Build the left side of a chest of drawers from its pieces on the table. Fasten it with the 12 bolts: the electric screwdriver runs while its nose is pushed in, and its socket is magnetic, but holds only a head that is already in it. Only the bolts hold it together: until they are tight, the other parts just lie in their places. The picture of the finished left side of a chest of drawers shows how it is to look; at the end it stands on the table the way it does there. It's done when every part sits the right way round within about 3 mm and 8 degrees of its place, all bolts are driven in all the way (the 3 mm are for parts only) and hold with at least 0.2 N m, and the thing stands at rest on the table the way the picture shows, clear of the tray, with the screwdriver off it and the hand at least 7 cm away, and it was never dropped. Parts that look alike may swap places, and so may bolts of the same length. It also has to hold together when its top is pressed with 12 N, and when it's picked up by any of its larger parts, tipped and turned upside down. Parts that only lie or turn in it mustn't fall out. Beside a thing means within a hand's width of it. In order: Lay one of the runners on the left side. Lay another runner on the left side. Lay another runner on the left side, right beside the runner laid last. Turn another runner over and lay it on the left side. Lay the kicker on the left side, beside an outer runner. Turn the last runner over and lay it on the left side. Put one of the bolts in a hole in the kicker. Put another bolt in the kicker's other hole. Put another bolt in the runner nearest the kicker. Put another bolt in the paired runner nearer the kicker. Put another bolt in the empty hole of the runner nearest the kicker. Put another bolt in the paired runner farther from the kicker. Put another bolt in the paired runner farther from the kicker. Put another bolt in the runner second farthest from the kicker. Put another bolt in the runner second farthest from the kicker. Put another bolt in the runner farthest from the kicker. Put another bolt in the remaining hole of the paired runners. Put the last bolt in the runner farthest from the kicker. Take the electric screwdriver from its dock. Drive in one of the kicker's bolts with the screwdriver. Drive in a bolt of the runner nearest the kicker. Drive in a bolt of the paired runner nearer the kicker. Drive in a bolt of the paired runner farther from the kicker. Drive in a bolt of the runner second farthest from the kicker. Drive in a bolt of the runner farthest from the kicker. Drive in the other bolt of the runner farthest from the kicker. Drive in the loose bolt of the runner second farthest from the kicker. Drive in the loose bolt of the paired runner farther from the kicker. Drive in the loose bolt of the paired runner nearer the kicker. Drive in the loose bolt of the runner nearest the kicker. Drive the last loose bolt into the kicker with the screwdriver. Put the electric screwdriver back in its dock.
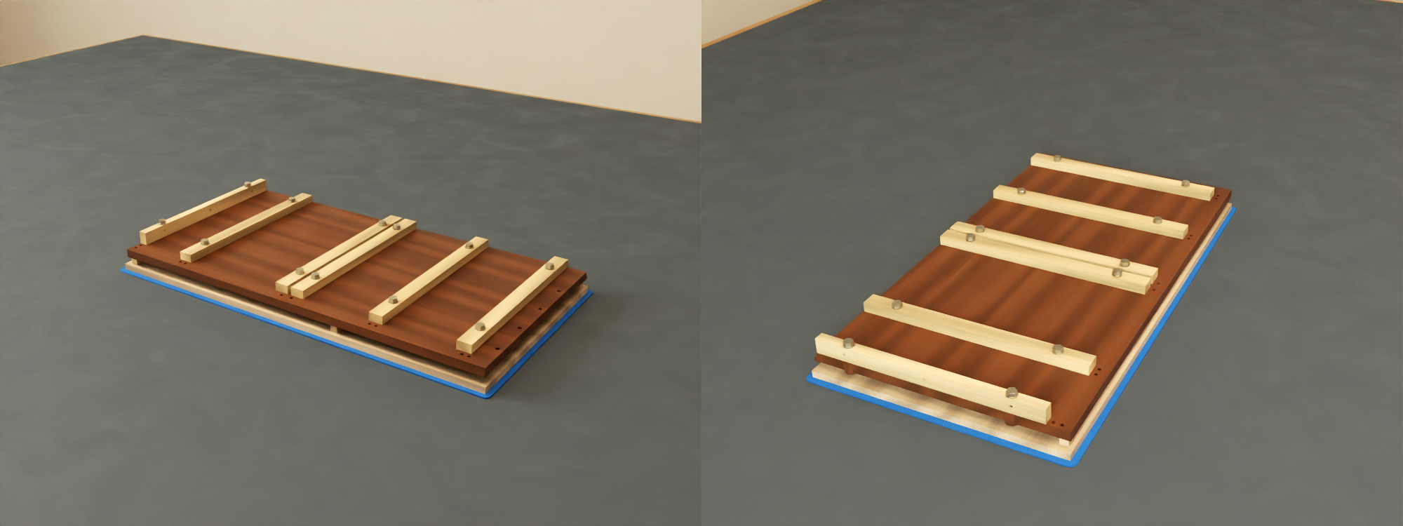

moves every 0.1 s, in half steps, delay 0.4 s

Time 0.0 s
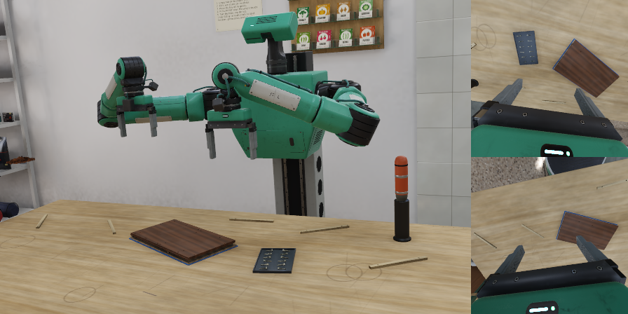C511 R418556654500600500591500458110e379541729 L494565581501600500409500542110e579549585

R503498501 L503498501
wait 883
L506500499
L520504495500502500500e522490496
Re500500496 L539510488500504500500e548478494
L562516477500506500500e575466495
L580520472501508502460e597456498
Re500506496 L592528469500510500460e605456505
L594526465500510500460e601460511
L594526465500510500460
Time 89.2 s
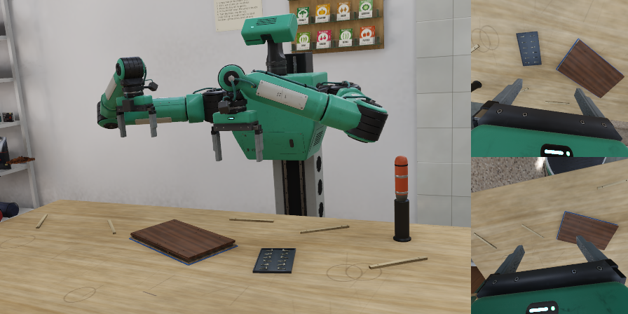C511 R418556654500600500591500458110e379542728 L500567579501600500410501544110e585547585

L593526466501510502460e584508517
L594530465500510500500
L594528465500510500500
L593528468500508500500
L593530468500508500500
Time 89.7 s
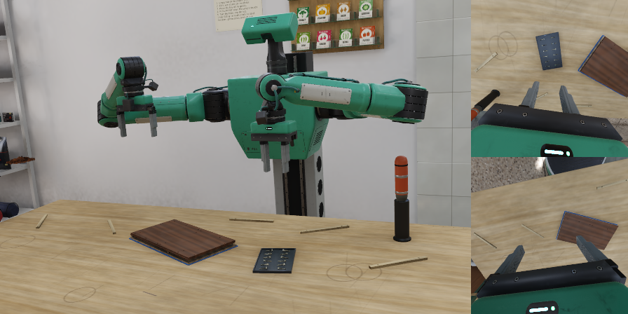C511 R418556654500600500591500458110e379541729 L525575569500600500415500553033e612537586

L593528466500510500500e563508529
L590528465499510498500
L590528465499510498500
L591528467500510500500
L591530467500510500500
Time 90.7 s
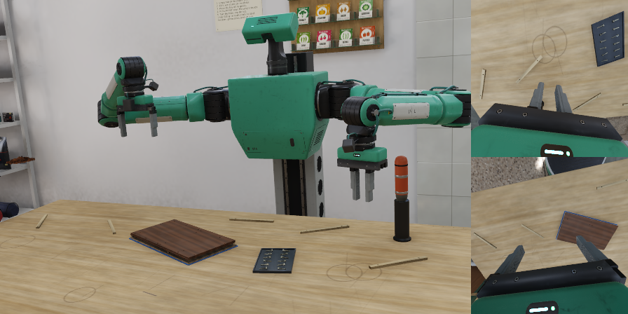C511 R418556654500600500591500458110e379541729 L576592549500600501427499568024e650545603

L590534470498510501500
L588536471499510498500
L587538469499508498500e512500512
L587538469500508500500
L586538467498510501500
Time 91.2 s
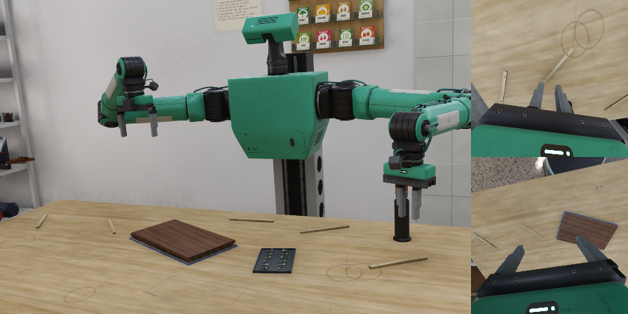C511 R418556654500600500591500458110e379541729 L601602540499600501433499574024e660547611

L586540467497510499500
L579542471499508498500
L566542475500506500500
L541536484500504500500
L522524494499502498500
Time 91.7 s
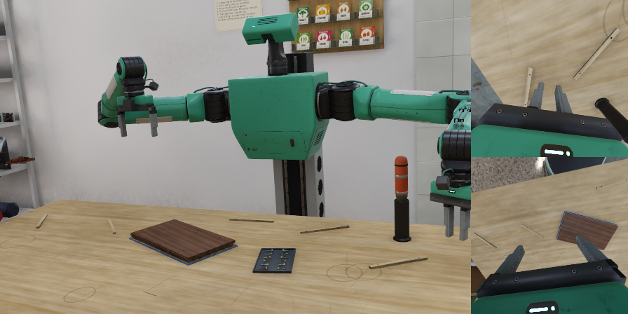C511 R418556654500600500591500458110e379541729 L625614530499600501440499580024e664549615

L506510499497502499500
hold
L499498503
hold
hold
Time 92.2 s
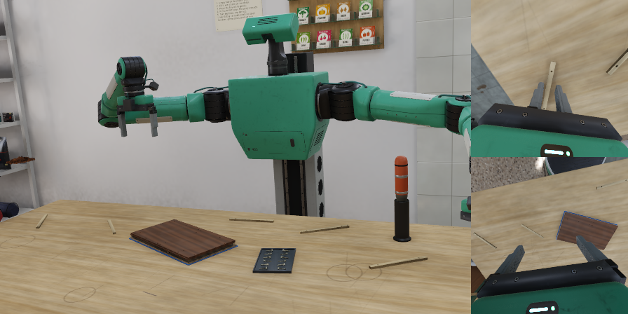C511 R418556654500600500591500458110e379541729 L638624525500600501444499583024e663552614

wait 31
L502510504
L502524504
L499528503500498500500
L499522503
L500512504
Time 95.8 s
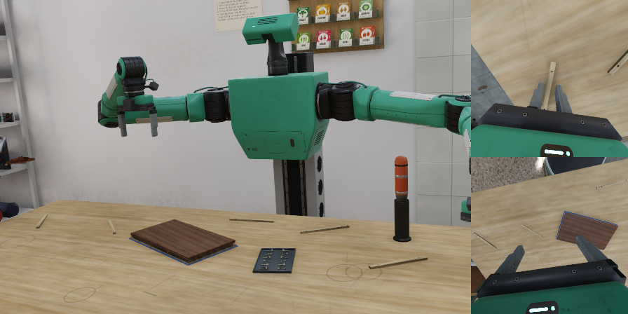C511 R418556654500600500591500458110e379541729 L638624525500600500444500583024e663552614

L501500502499500498500
L501496502
hold
hold
L499498503500500500476
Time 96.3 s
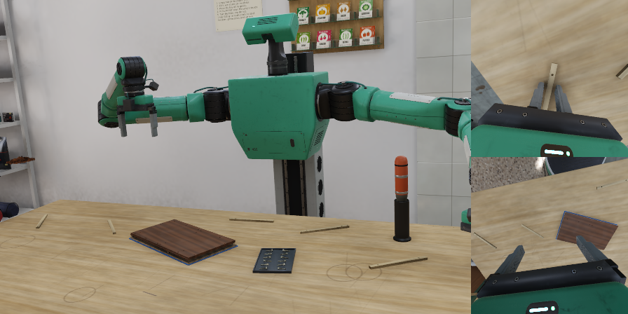C511 R418556654500600500591500458110e379541729 L638630525500600500444499583024e662554613

hold
hold
hold
hold
hold
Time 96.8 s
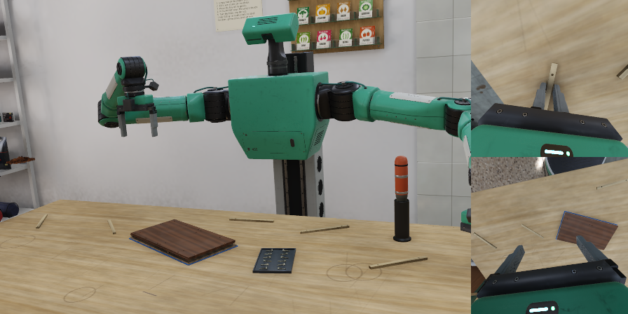C511 R418556654500600500591500458110e379541729 L639630525500600500444500583016e662554613

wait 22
L496484502
L493468503
L479448508e503480501
L465430515
L449424518
L434430523
L421438525501498502500
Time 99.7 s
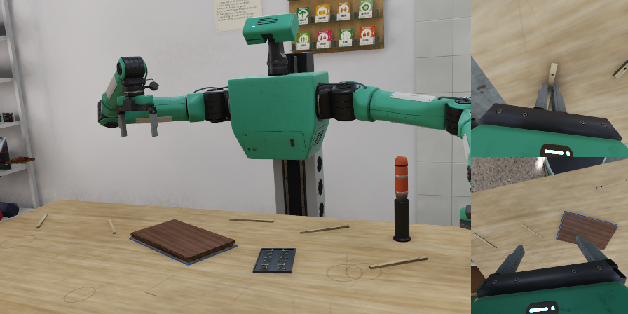C511 R418556654500600500591500458110e379541729 L638628525500600500444500583010e663553614

L416448529
L412454529500498500500
L410458530
L407464532e472492474
Re501500497 L405468533501498502500
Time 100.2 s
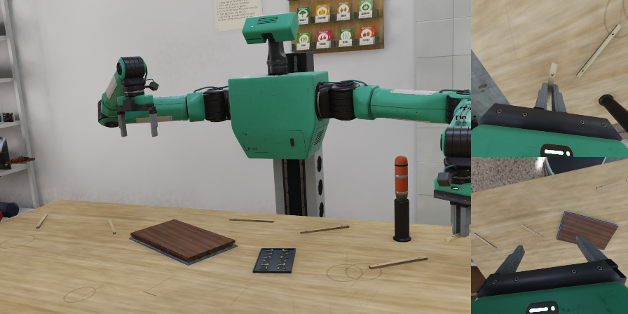C511 R418556654500600500591500458110e379541729 L622609531500600500443500582010e664548614

L404472531e465494468
L406474530502498499500
L405474533
L406480535500498500500
L405484533
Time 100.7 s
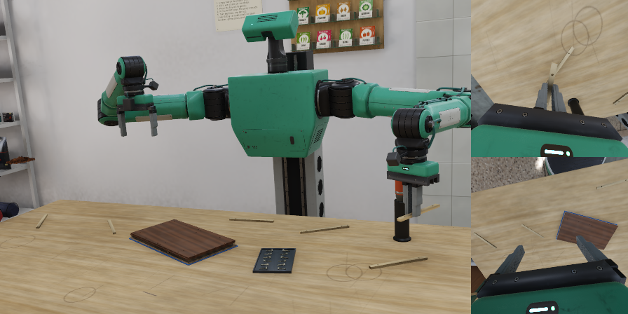C511 R418556654500600500591500458110e379540729 L600599538500600500442500582010e659547609

L403488534501498502500e445498464
L403490534
L402488532
L402492532500498500500
L404496531
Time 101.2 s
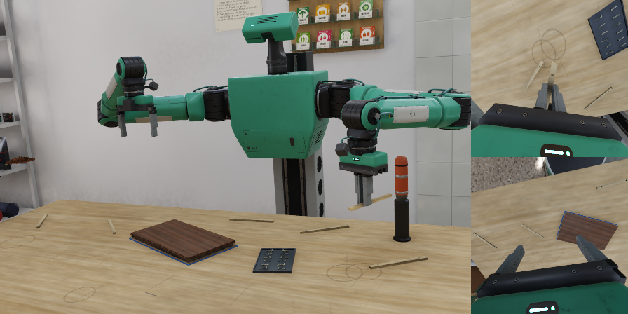C511 R418556654500600500591500458110e379541729 L570593547501600500440500580010e647546600

L404498531499498503500e426498471
Re499498498 L405500533
L404502535500498500500e418502478
L402502536
L404510535500498500500
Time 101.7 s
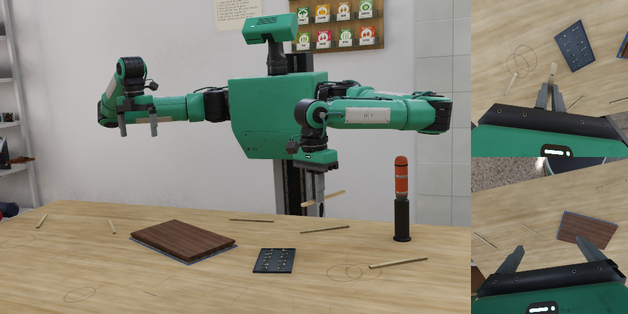C511 R418556654500600500591500458110e379541729 L543591556501600501439500579010e628547591

L404508531
L407512532
L407514534499498503500e412504498
L407518534
L408524531498498501500
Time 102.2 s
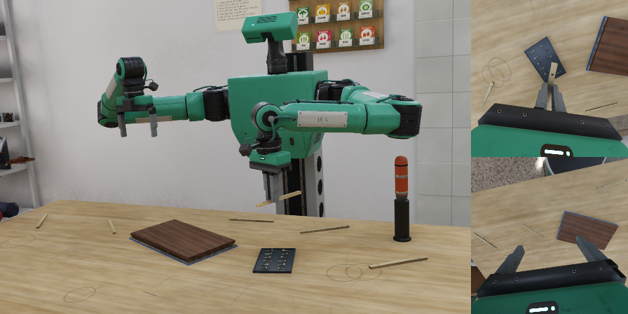C511 R418556654500600500591500458110e379541729 L516592565501600501437500578010e606547585

L410532530500498500500
L411536528
L416544528e416518519
Re501506493 L425554528499498503500
L440562523
